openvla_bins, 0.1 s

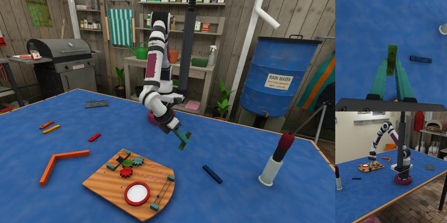R 68 117 638, 51 66 55, 55 24 -80, 16. Camera 485, 7 -89 -46

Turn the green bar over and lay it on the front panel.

114 133 119 114 108 139 22
